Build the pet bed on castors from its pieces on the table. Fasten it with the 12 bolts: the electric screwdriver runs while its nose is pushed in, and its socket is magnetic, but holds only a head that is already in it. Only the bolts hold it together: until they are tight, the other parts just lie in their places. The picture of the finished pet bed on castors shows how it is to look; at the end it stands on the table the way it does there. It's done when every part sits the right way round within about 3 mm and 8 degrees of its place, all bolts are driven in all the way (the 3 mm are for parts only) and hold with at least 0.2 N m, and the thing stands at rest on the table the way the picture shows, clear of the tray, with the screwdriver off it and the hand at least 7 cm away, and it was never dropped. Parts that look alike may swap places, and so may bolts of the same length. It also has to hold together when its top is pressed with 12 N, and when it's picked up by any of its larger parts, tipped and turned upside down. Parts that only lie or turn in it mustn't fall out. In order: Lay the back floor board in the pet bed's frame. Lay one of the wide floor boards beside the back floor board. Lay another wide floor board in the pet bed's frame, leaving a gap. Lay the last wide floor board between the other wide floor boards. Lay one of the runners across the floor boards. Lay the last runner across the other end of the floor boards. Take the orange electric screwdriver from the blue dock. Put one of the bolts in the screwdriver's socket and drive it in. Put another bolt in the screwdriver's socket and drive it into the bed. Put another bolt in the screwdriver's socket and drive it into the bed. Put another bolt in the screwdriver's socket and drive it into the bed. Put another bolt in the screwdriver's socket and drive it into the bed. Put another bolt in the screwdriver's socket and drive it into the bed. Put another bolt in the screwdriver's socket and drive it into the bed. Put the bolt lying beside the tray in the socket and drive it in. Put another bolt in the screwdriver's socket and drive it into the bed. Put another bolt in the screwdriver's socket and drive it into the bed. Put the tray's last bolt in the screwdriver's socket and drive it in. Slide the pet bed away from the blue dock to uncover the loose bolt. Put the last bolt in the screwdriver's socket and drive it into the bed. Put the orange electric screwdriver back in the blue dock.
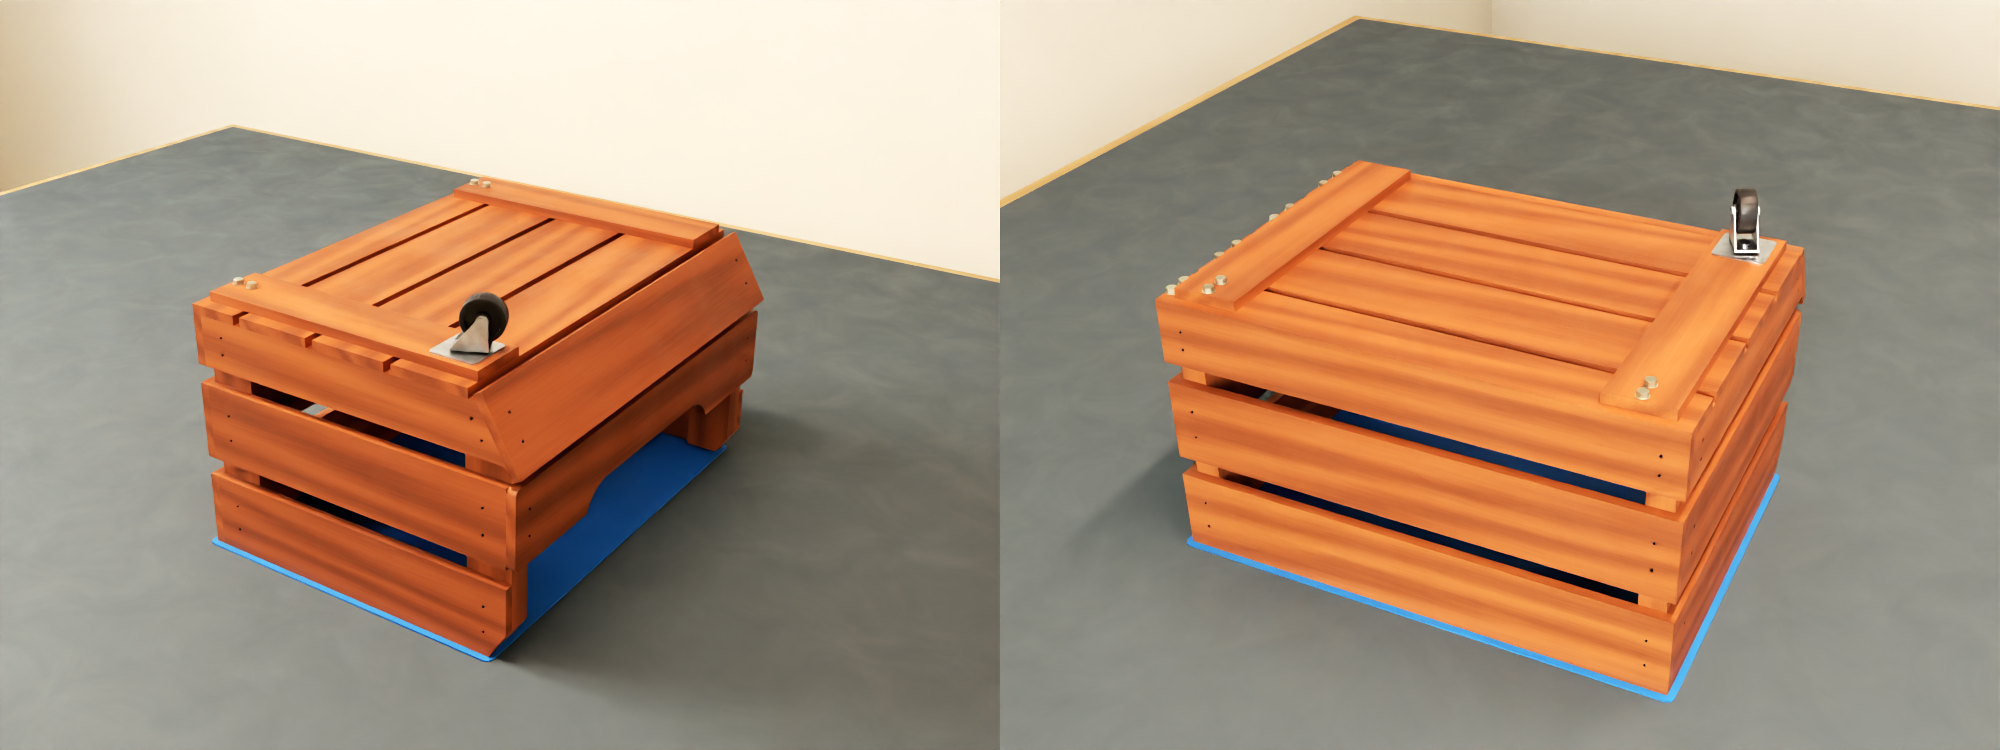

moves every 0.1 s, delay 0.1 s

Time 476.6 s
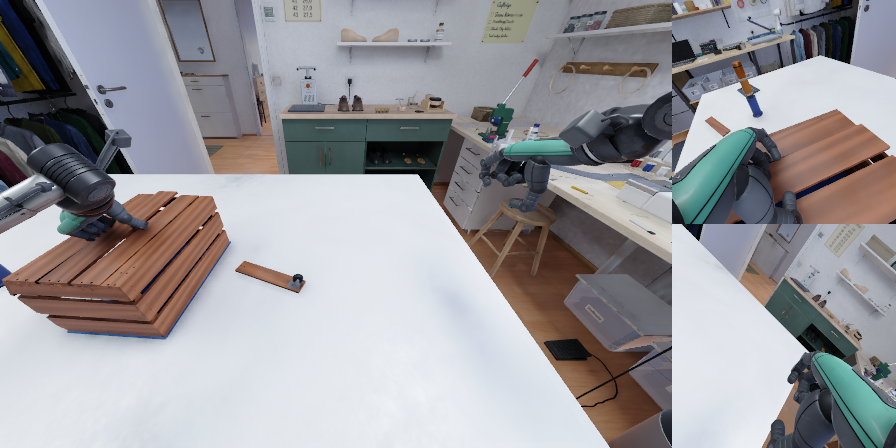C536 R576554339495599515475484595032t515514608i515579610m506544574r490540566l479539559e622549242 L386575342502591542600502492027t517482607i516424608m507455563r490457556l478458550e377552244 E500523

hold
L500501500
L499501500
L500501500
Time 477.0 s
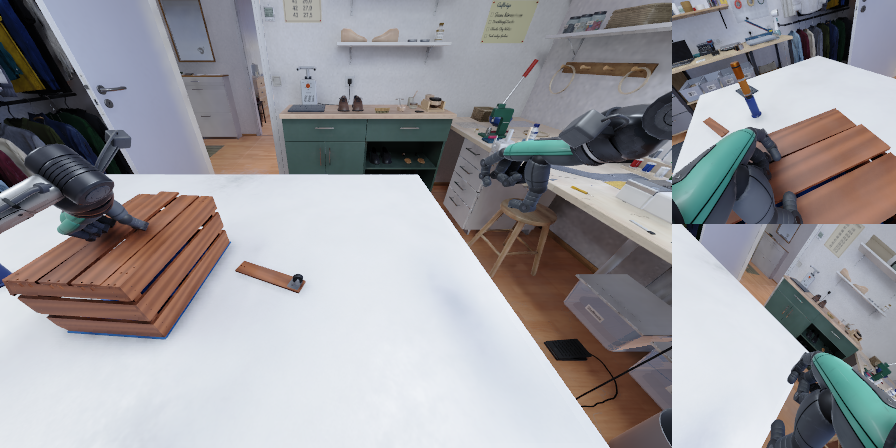C536 R576554339495599516475484595032t515514608i515579610m506544574r490540566l479539559e622549242 L386575342502591542600502491028t517482607i517424608m507455563r490457556l478458550e377552243 E500523

hold
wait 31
Lt500497499i500503499
Lt500501500i500499500
hold
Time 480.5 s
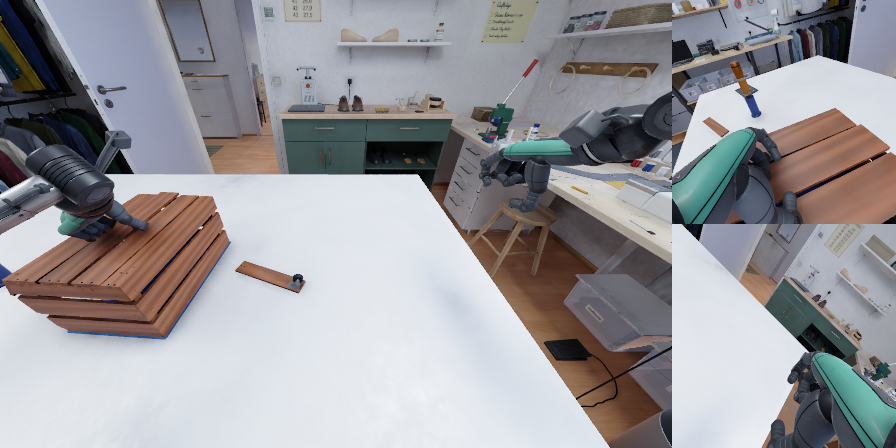C536 R576554339495599516475484595032t515514608i515579610m506544574r490540566l479539559e622549242 L386576342502591542600502491028t517482607i516424608m507455563r490457556l478458550e377552243 E500523

Lt499502501i500498500
Lt499502501
hold
Lt499502500
hold
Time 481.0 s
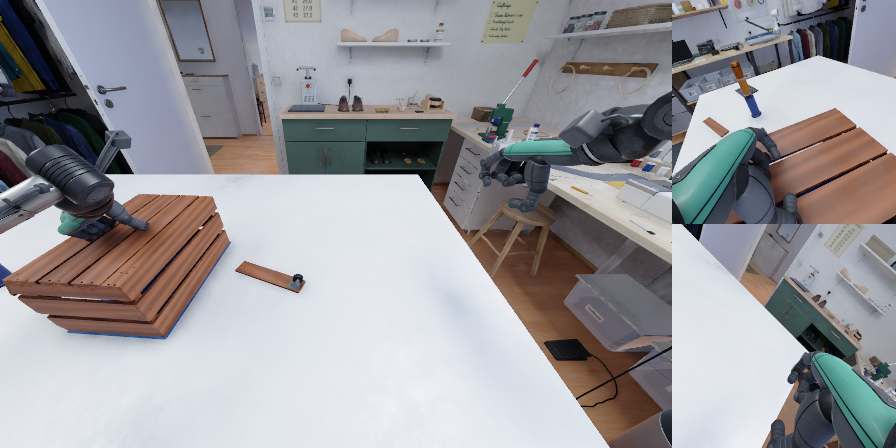C536 R576554339495599516475484595032t515514608i515579610m506544574r490540566l479539559e622549242 L386575342502591542600502491031t517484607i516422608m507455563r490457556l478458550e377552244 E500523

hold
Lt500502501
hold
L500499500
L500497500499500500500
L500493500497500500500
L500487500495500501500m500501503r500501502l500501501
L500480500493500501500t500499499m500501506r500500504l500501503
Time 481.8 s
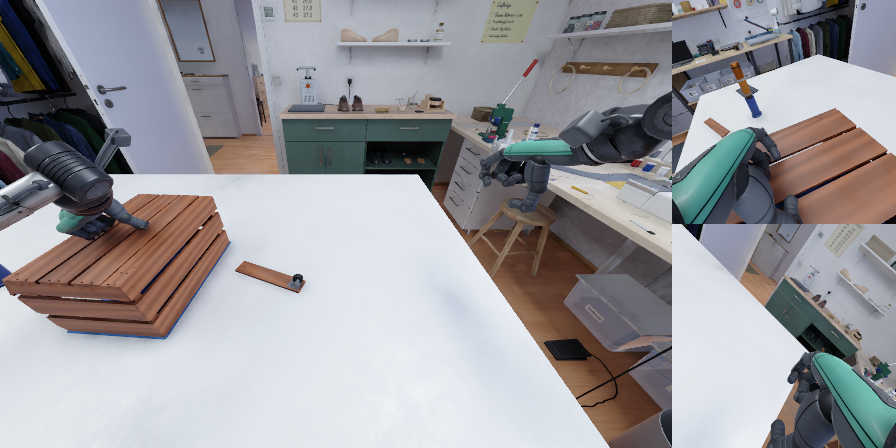C536 R576554339495599515475484595032t515514608i515579610m506544574r490540566l479539559e622549242 L386574342502592539600502491032t517486608i516422608m507455563r490457556l478458550e378552246 E500523

L500476500491499501500t499499499m500502507r500501504l501502506
L500474501489499501500m500501507r500502507l501502507
L500477501490500501500m500500505r500502506
L501483500492500501500r500502504l500500502
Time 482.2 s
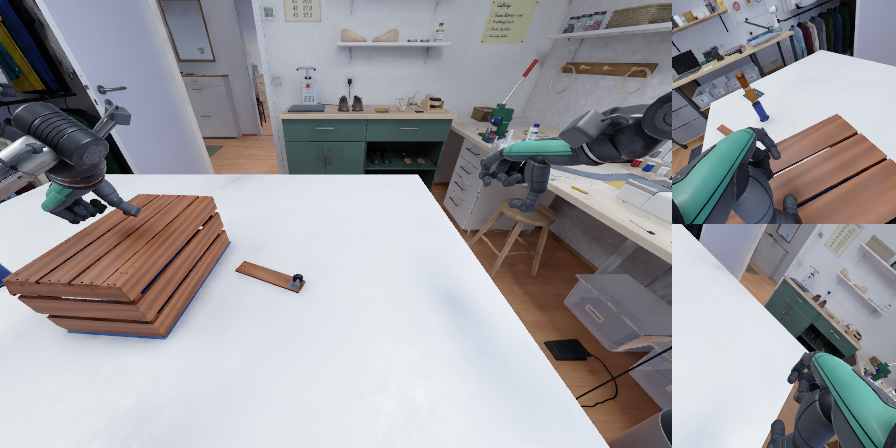C536 R576554339495599516475484595032t515514608i515579610m506544574r490540566l479539559e622549242 L386564342501597526600502491030t516485607i516422608m507457571r490459563l479461557e382550254 E500523

L501490500m500500502r500500502l500500502
L500496500r500500501
hold
hold
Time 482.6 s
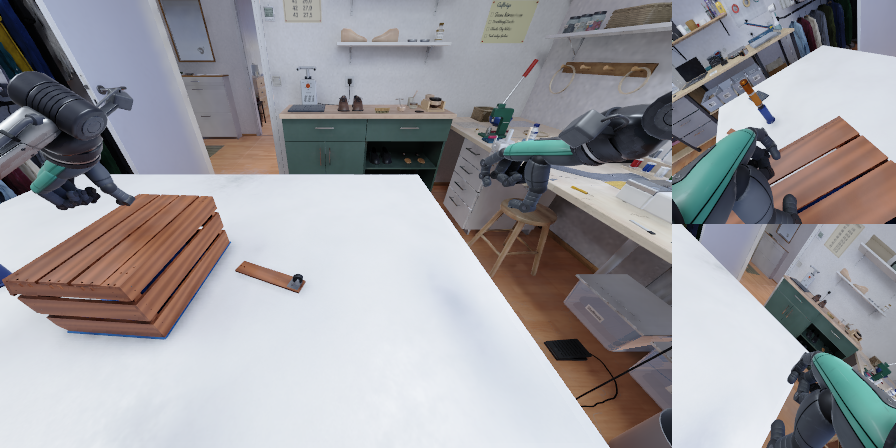C536 R576554339495599516475484595032t515514608i515579610m506544574r490540566l479539559e622549242 L386561342500598521600502491030t516485607i516422608m507457574r490460566l479461559e384549256 E500523

L500500500499500500500
hold
L500500500500500500500
hold
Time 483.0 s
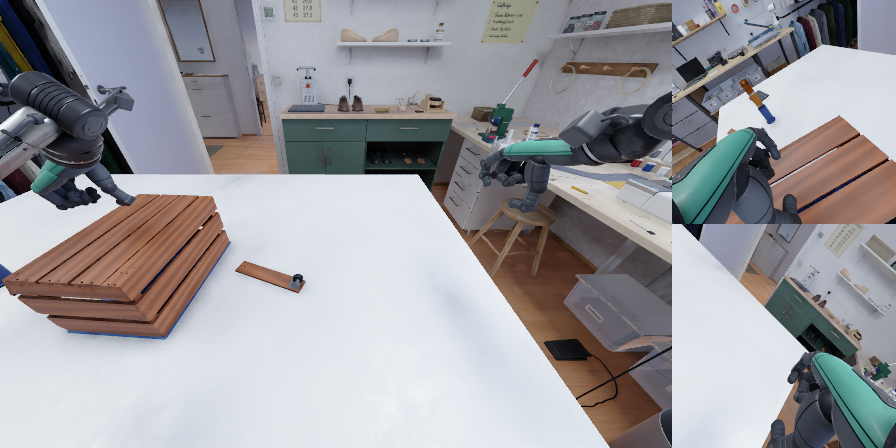C536 R576554339495599515475484595032t515514608i515579610m506544574r490540566l479539559e622549242 L386561342500598521600502491030t516485607i516422608m507457574r490460566l479461560e384549257 E500523

hold
L500499499
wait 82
L501499502500502500500
L504498505500506501500
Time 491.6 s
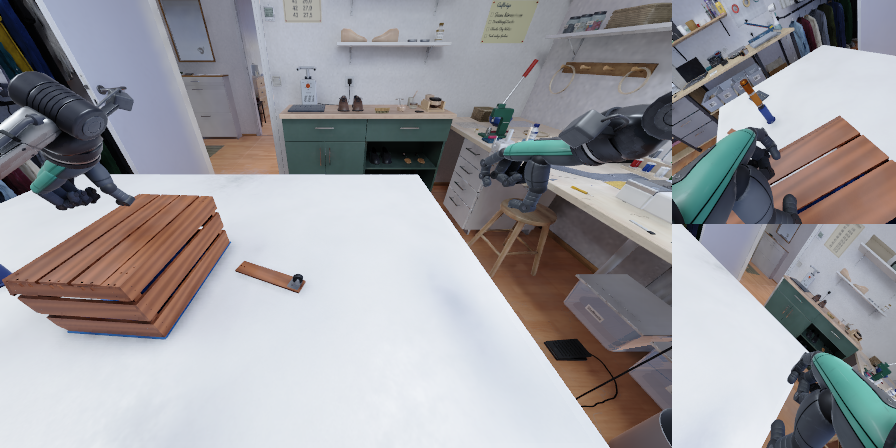C536 R576554339495599516475484595032t515514608i515579610m506544574r490540566l479539559e622549242 L386561342500598521600502491030t516485607i516422608m507457574r490460566l479461560e384549257 E500523

L509496511500512502500
L514494518500519504500e502495504
L518491523500524504500
L520489524501526504500
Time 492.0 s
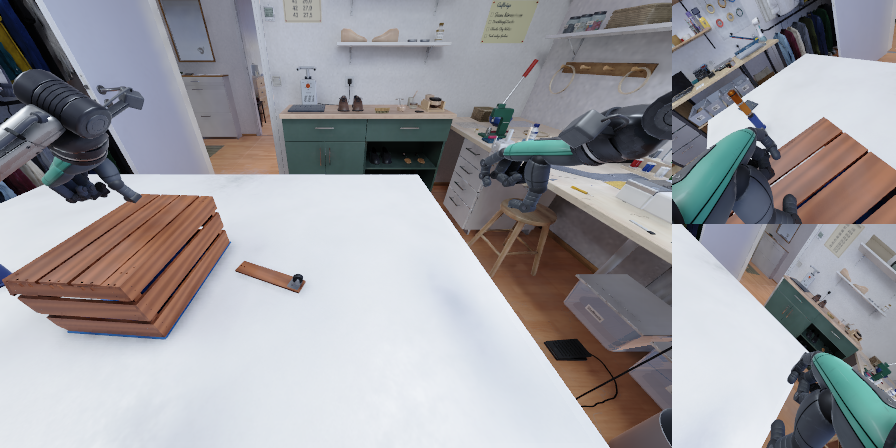C536 R576554339495599516475484595032t515514608i515579610m506544574r490540566l479539559e622549242 L391559348500598520595506471030t516485607i516422608m507457574r490460566l479461560e385548258 E500523

L521490521501527504500
L521490515501528505500
L520490508501528505500
L520490502501528504500
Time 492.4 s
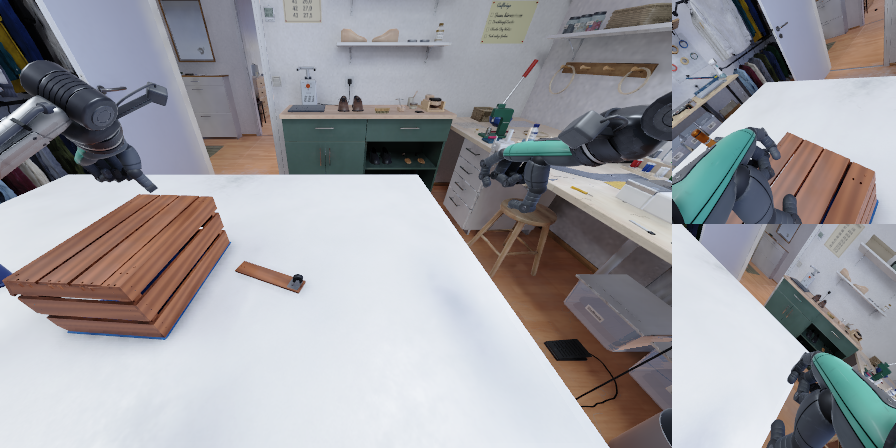C536 R576555339495599515475484595032t515514608i515579610m506544574r490540566l479539559e622549242 L399555355502598520576512437030t516485607i516422608m507457574r490460566l479461560e385547259 E500523

L521490499501528504500
L520490498501527504500
L520490497500527504500e494495492
L520490494500527504500
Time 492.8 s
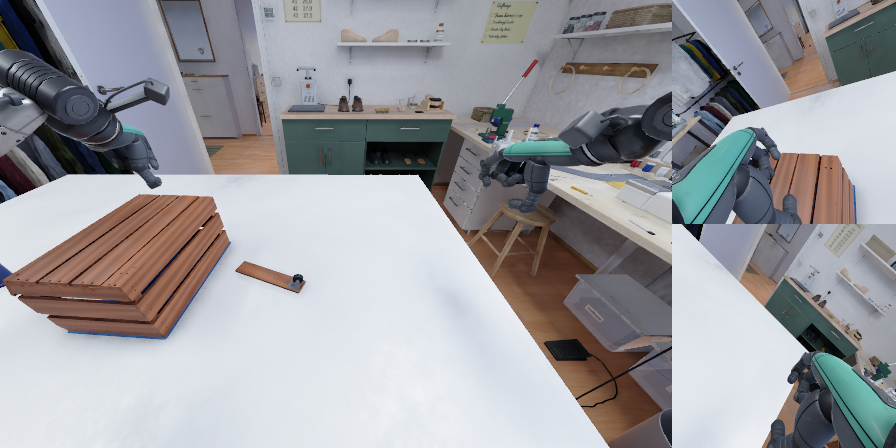C536 R576555339495599516475484595032t515514608i515579610m506544574r490540566l479539559e622549242 L408551355503598520545516412030t516485607i516422608m507457574r490460566l479461560e383547256 E500523

L520489487501527504500
L520490479500528504500
L519490473500528504500
L519491472500527504500
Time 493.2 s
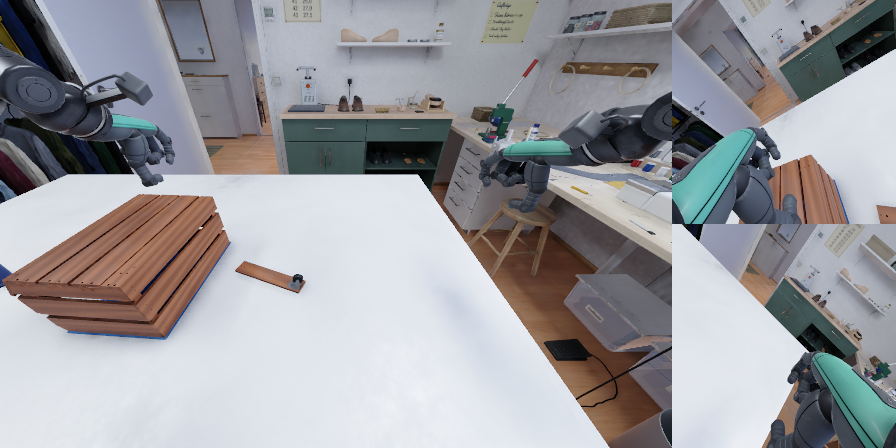C536 R576555339495599515475484595032t515514608i515579610m506544574r490540566l479539559e622549242 L417547349504598518506518402030t516485607i516422608m507457574r490460566l479461560e379545250 E500523

L517492475500523503500
L513493482500517502500
L507496489499510501500
L503499495
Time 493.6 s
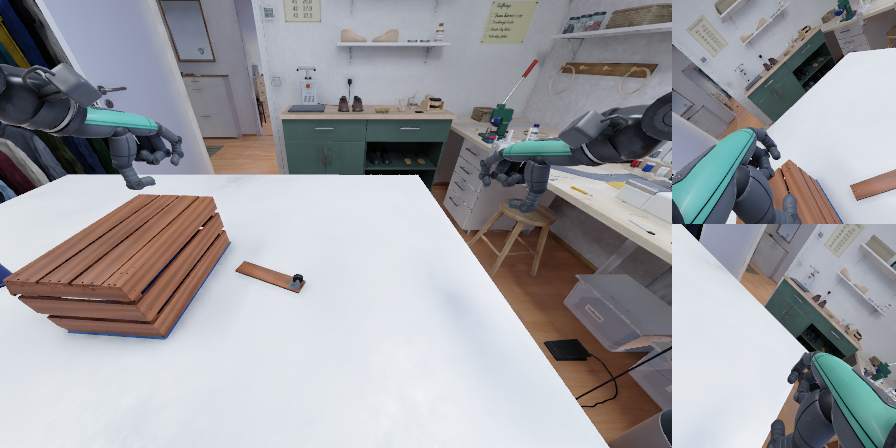C536 R576555339495599516475484595032t515514608i515579610m506544574r490540566l479539559e622549242 L423544340504598518476518405030t516485607i516422608m507457574r490460566l479461560e377544246 E500523

L500500499500501500500
L500500500
hold
hold
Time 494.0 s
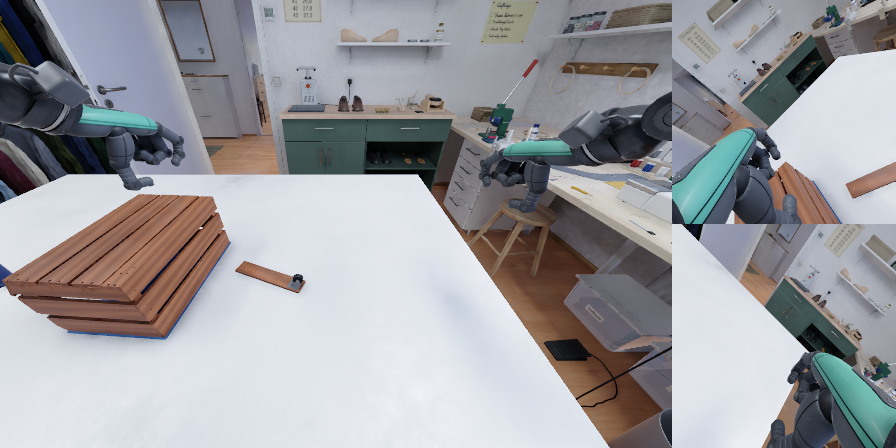C536 R576555339495599516475484595032t515514608i515579610m506544574r490540566l479539559e622549242 L423544339505598517474518405030t516485607i516422608m507457574r490460566l479461560e377544246 E500523

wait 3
B500504500
B500510500
B500518500
B500524500
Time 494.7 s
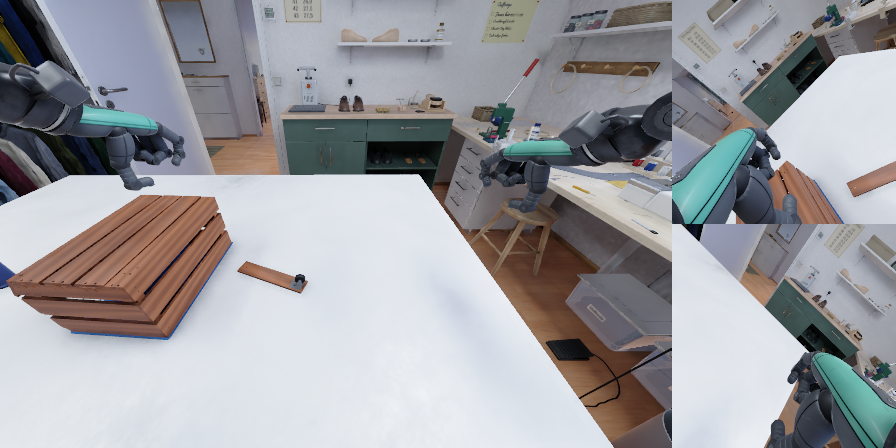C536 R576555339495599516475484595032t515514608i515579610m506544574r490540566l479539559e621549242 L423544339504598517474518405030t516485607i516422608m507457574r490460566l479461560e376544246 E500523

B500530500
B500536500
B500542500
B500548499
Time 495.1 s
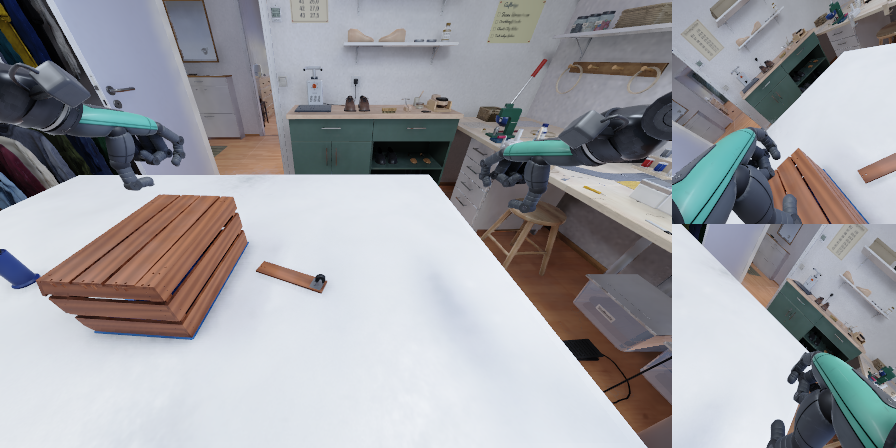C536 R576555339495599515475484595032t515514608i515579610m506544574r490540566l479539559e621549242 L423544339504598517474518405030t516485607i516422608m507457574r490460566l479461560e376544246 E500523

B500552499
B500557500
B500560500
B500564500
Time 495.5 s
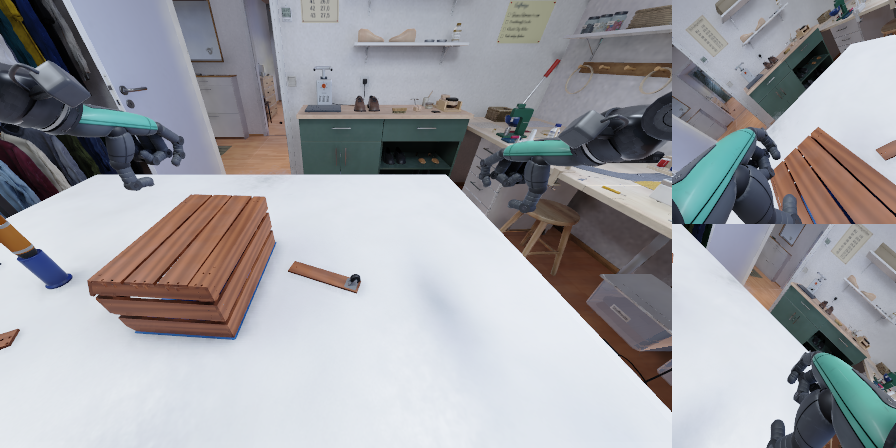C536 R576555339495599516475484595032t515514608i515579610m506544574r490540566l479539559e622549242 L423544339504598517474518405030t516485607i516422608m507457574r490460566l479461560e377544246 E500523

B500566500
B500568500
B500569499
B500570499
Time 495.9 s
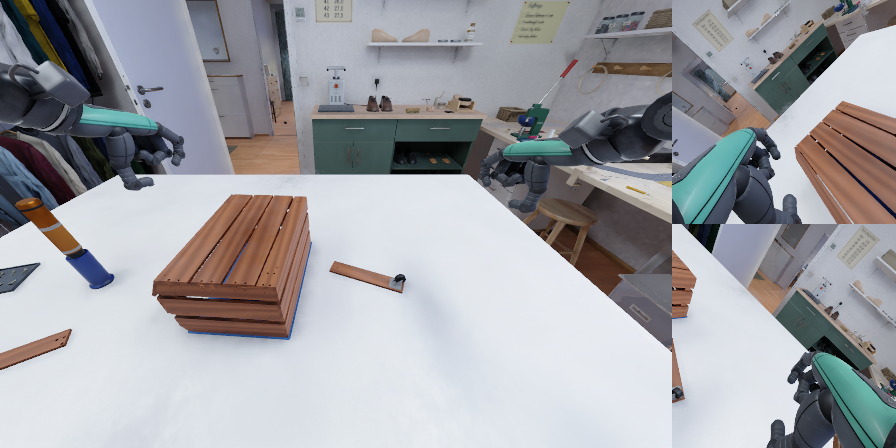C536 R576555339495599516475484595032t515514608i515579610m506544574r490540566l479539559e622549242 L423544339505598517474518405030t516485607i516422608m507457574r490460566l479461560e377544246 E500523

B500570500
B500570500
B500568500
B500566500
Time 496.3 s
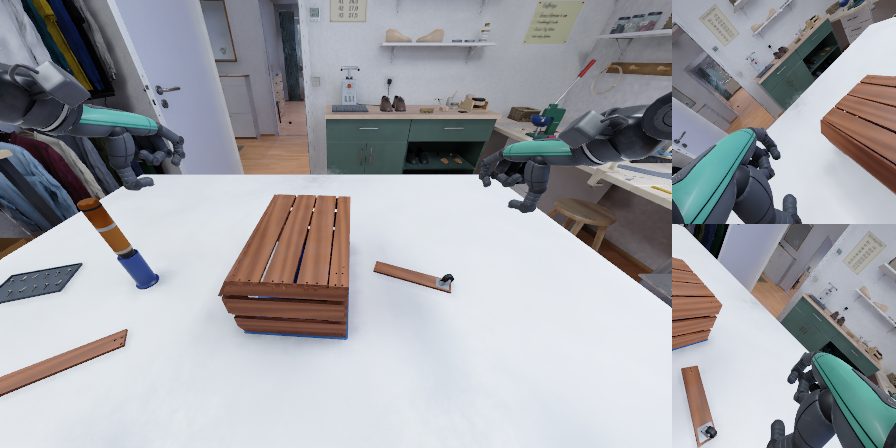C536 R576554339495599516475484595032t515514608i515579610m506544574r490540566l479539559e622549242 L423544339505598517474518405030t516485607i516422608m507457574r490460566l479461560e377544246 E500523

B500563500
B500559499
B500555499
B500551500
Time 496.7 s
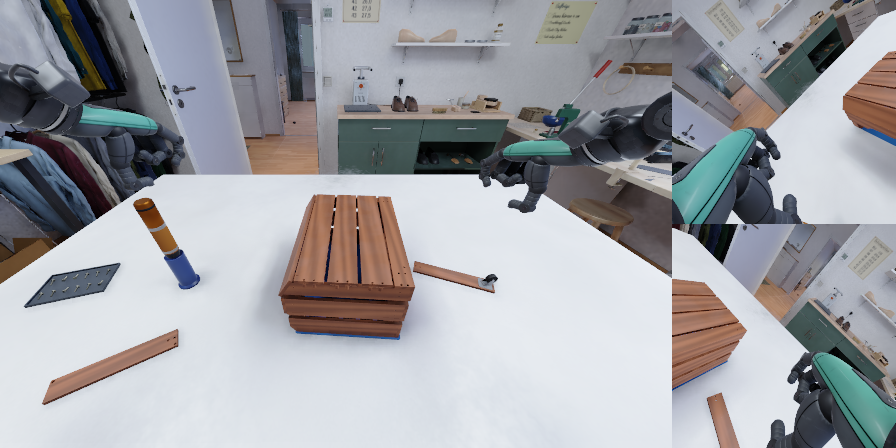C536 R576554339495599516475484595032t515514608i515579610m506544574r490540566l479539559e622549242 L423544339505598517475518405030t516485607i516422608m507457574r490460566l479461560e377544246 E500523

B500546500
B500541500
B500535500
B500529500
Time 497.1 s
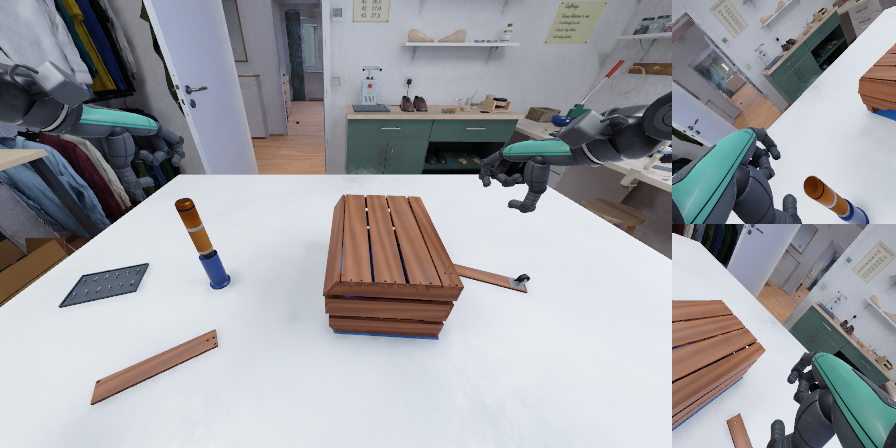C536 R576554339495599516475484595032t515514608i515579610m506544574r490540566l479539559e622549242 L423544339505598517475518405030t516485607i516422608m507457574r490460566l479461560e378544246 E500523

B500522500
B500516500
B500509500
hold
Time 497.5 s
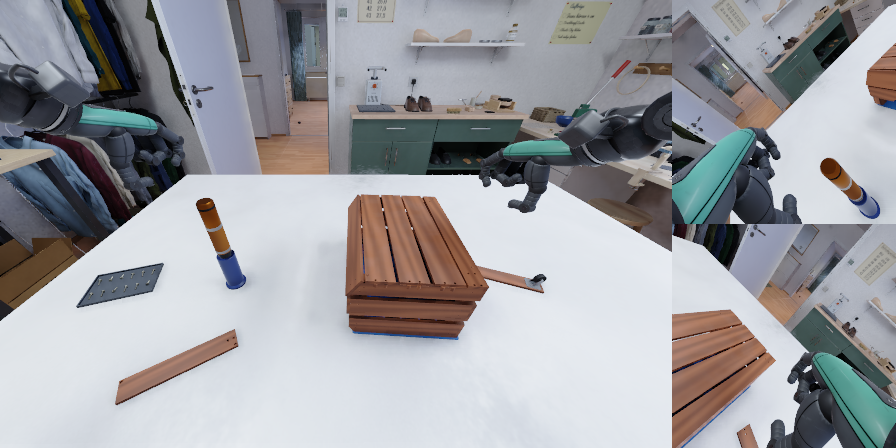C536 R576554339495599516475484595032t515514608i515579610m506544574r490540566l479539559e622549242 L423544339505598517475518405030t516485607i516422608m507457574r490460566l479461560e378544246 E500523

hold
hold
hold
hold
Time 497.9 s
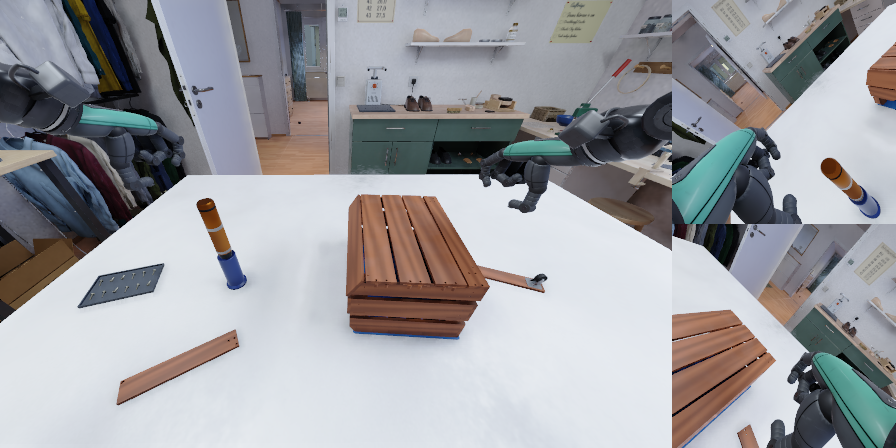C536 R576555339495599516475484595032t515514608i515579610m506544574r490540566l479539559e622549242 L423544339505598517474518405030t516485607i516422608m507457574r490460566l479461560e377544246 E500523

hold
hold
hold
hold
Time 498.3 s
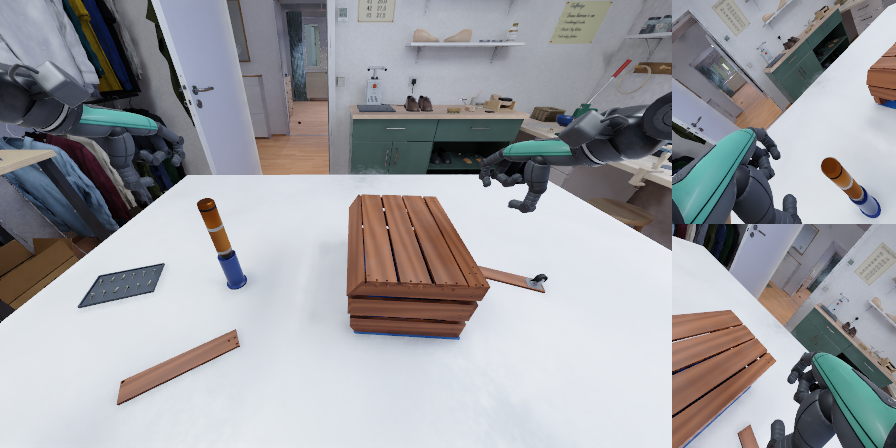C536 R576555339495599516475484595032t515514608i515579610m506544574r490540566l479539559e622549242 L423544339505598517474518405030t516485607i516422608m507457574r490460566l479461560e377544246 E500523

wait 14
R497498497499500500500
R492495492497501501500
R483491484495502502500
R475488476492504502500i500500499
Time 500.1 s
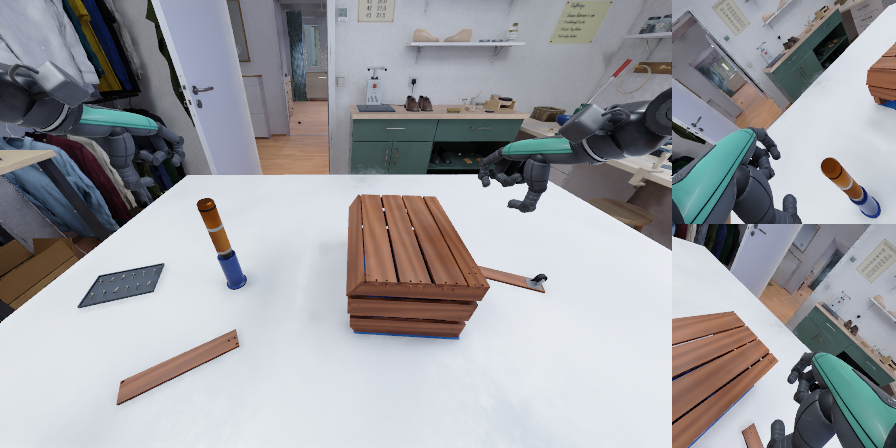C536 R572553335494599512476487596032t515514608i515579610m506544574r490540566l479539559e621549243 L423544339505598517474518405030t516485607i516422608m507457574r490460566l479461560e377544246 E500523

R469485471490504503500
R466484468489504503500
R466485467489505503500
R466485467489505503500t500501499
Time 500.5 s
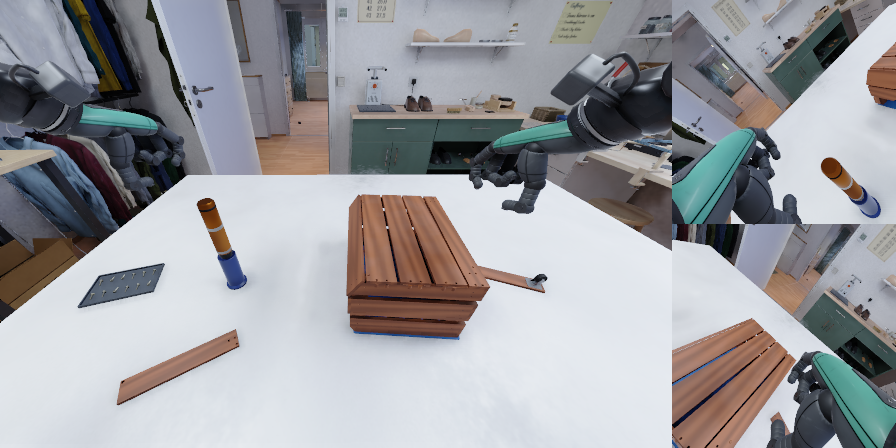C536 R559547322490600498483500599032t515514608i516579609m506544574r490540566l479539559e618548251 L423544339505598517474518405030t516485607i516422608m507457574r490460566l479461560e377544246 E500523

R465484468488504504500
R465484468488504504500t500501500e487486522
R464485468489505503500e491476516
R464486469490505503500i500499499e492470512
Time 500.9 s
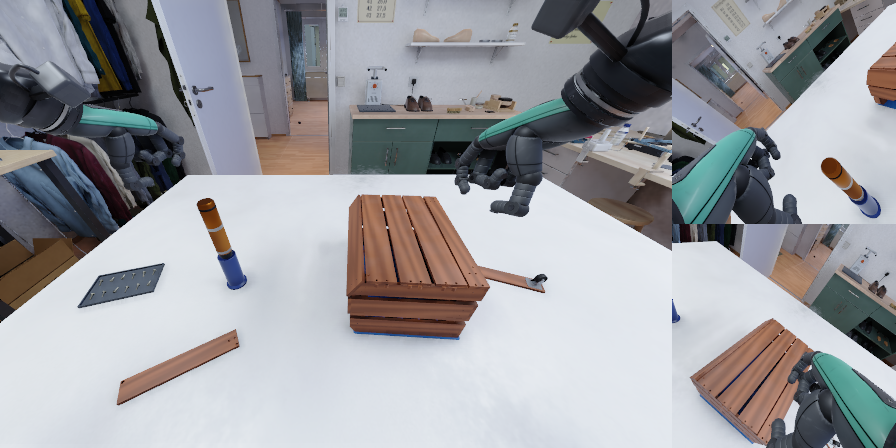C536 R544540308485598484490515598031t515515608i516579609m506544574r490540566l479539559e613542259 L423544339505598517474518405030t516485607i516422608m507457574r490460566l479461560e377544246 E500523

R461488471493504503500e491469511
R459490474496504503500e488471513
R457493476498504502500t500500499e484474516
R456494477499504502500e480473516
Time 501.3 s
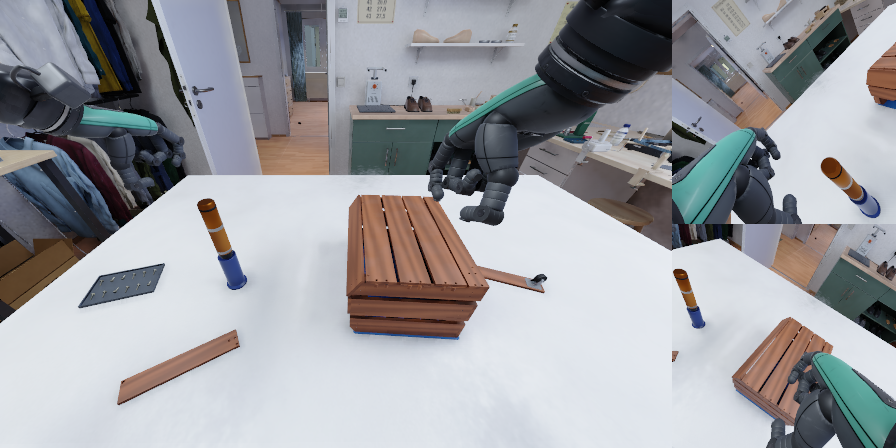C536 R527536297481596478496521598030t516515608i516578608m506544574r490540566l479539559e608529265 L423544339504598517474518405030t516485607i516422608m507457574r490460566l479461560e377544246 E500523

R455494477500504502500
R455496477500505502500e473472516
R457505483500505500500t500501500i500499500e471473515 Le500502501
R460514491502506497500
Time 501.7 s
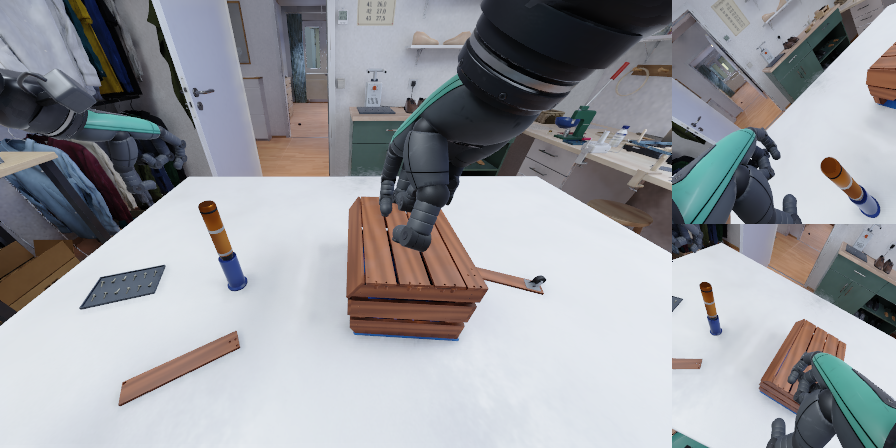C536 R508537289478596480502521598030t516516607i516578608m506544574r490540566l479539559e597519273 L423545340505598518474518405030t516485607i516422608m507457574r490460566l479461560e377545246 E500523

R463527499502507494500t500502500i500498500e464482517
R465532505503507492500t500501500i500499500e461479513 Le500499500
R466537505504506491500
R467541506504506492500
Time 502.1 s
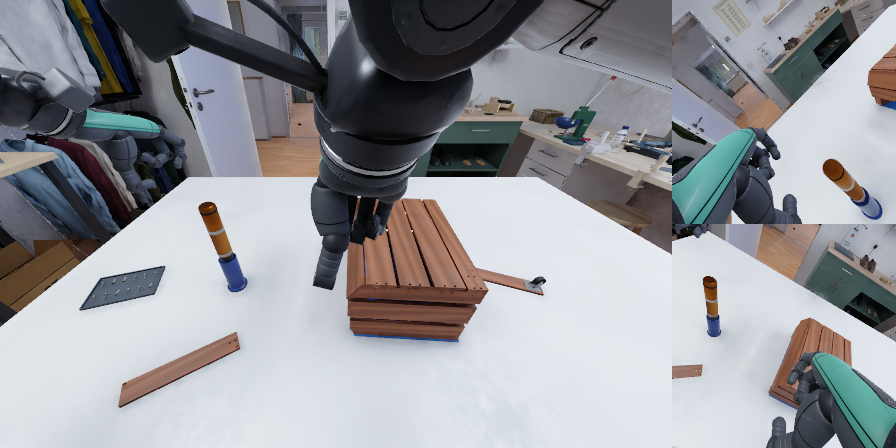C536 R494549289488598485514516598028t515517607i516577608m506544574r490540566l479539559e580511279 L423545339504598517474518405030t516485607i516422608m507457574r490460566l479461560e377544246 E500523

R466537508505502496500
R467540506504498499500
R468540504504494502500e475513510
R468539504503491504500 Le500500500
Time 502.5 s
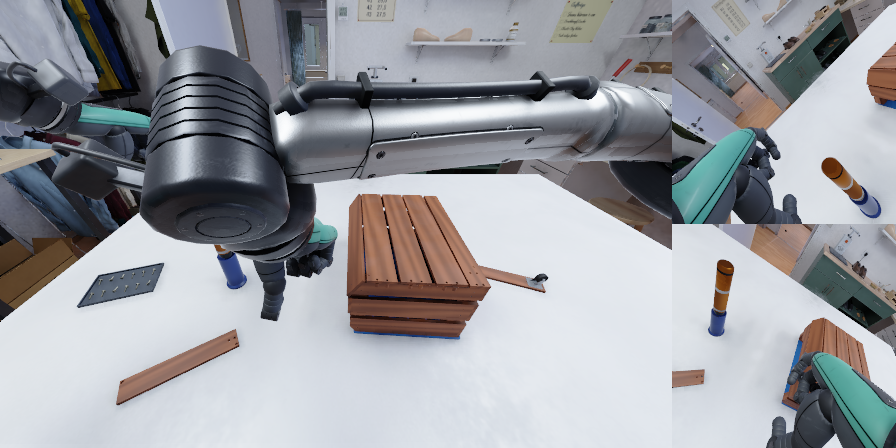C536 R480564292492599491513510599028t516517607i516577608m506544574r490540566l479539559e565513284 L423543339505598517475518405030t516485607i516422608m507457574r490460566l479461560e377544246 E500523

R467539505503490505500
R467537505503490505500
R468539503503490505500
R468538504503490505500
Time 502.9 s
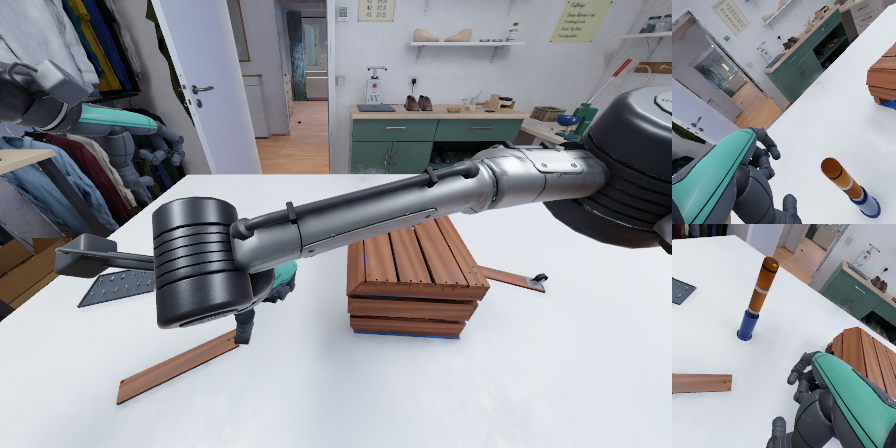C536 R466581294487599494499506600028t516517607i516577608m506544574r490540566l479539559e556521287 L423544339505598517474518405030t516485607i516422608m507457574r490460566l479461560e377544246 E500523

R468537504503491505500
R469537504503491505500
R474531503503492505500e484517501
R481522502502494504500
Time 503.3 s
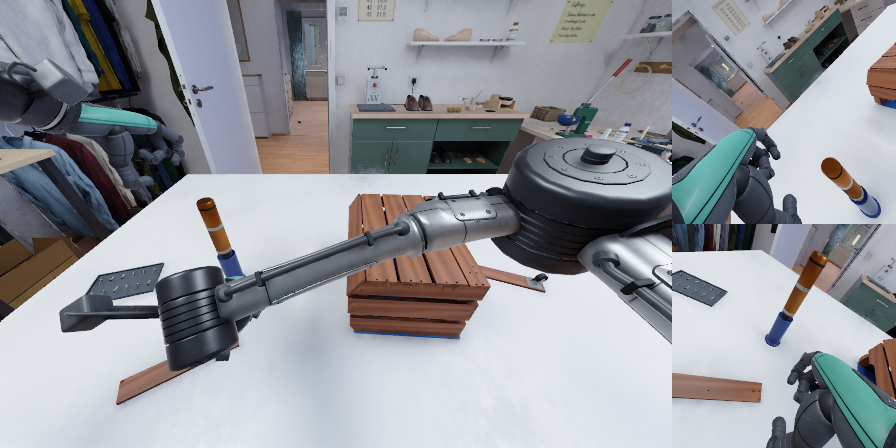C536 R453596296482598495486502599028t516517607i516577608m506544574r490540566l479539559e548530288 L423544339505598517474518405030t516485607i516422608m507457574r490460566l479461560e377544246 E500523

R490511501501497502500
hold
R500501500
hold
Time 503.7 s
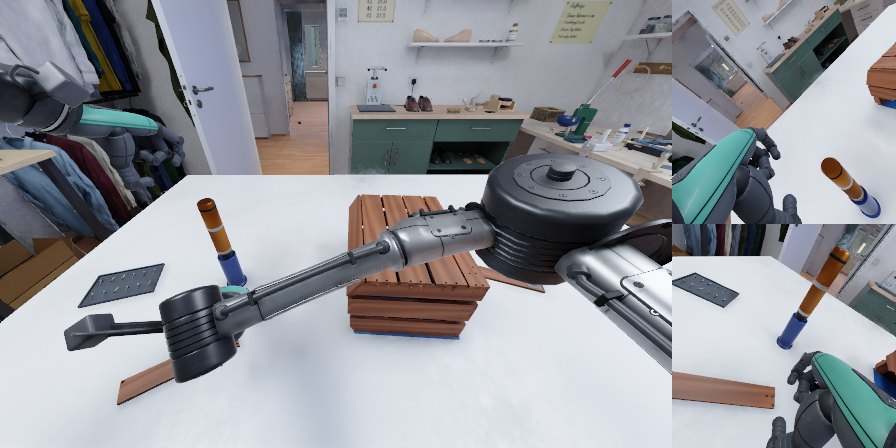C536 R451599296480598496484501599028t516517607i516577608m506544574r490540566l479539559e546532288 L423544339505598517474518405030t516485607i516422608m507457574r490460566l479461560e377544246 E500523

R500500500
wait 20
R498501499500498501500
R493505499499496503500
R486511498498492505500
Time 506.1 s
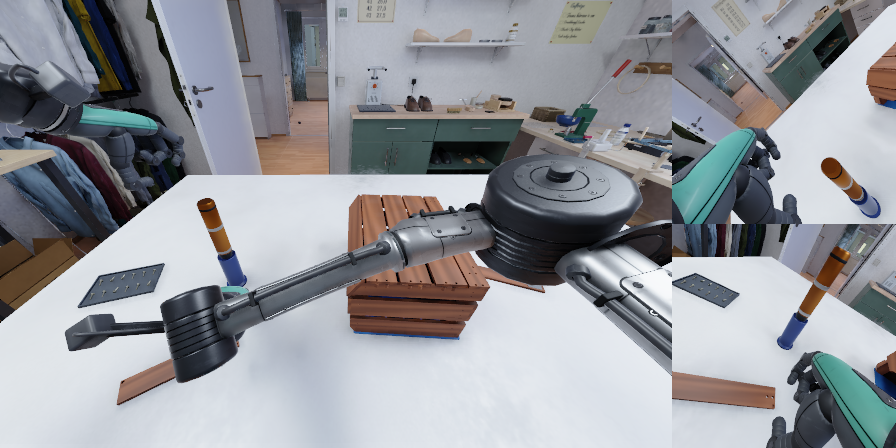C536 R450599296479598495482501598028t516517607i516577608m506544574r490540566l479539559e546533288 L423544339505598517474518405030t516485607i516422608m507457574r490460566l479461560e377544246 E500523

R477517497498487508500
R471522496497483510500
R469524496497482510500e498535499
R474522497497485509500e499537497
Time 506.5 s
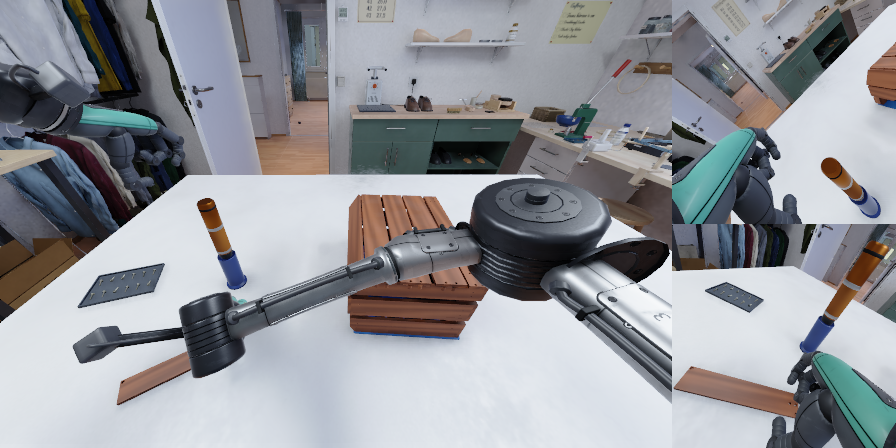C536 R439607294471595486463502593028t516517607i516577608m506544574r490540566l479539559e545543288 L423544339505598517474518405030t516485607i516422608m507457574r490460566l479461560e377544246 E500523

R482517497498490507500e500533496
R490511498499494505500
R496508499e501515497
R499506500
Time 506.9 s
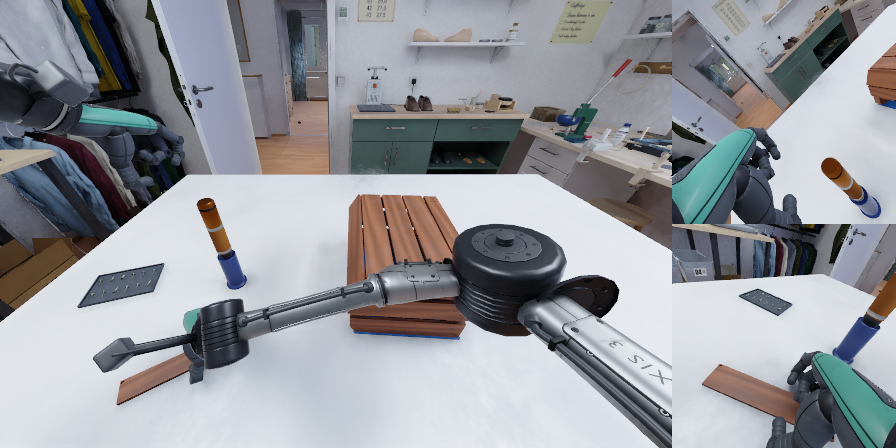C536 R433614293465592479450501587028t516517607i516577608m506544574r490540566l479539559e545553287 L423544339505598517474518405030t516485607i516422608m507457574r490460566l479461560e377544246 E500523

R500505500
R500505500
R500504500
hold
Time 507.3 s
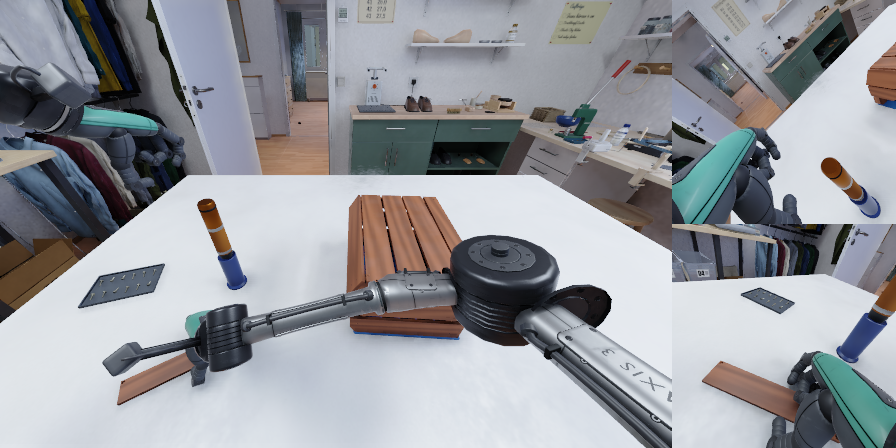C536 R432616293465591479451501587028t516517607i516577608m506544574r490540566l479539559e545555286 L423544339505598517474518405030t516485607i516422608m507457574r490460566l479461560e377544246 E500523

hold
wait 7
R500500499
R500501499e501506499
hold
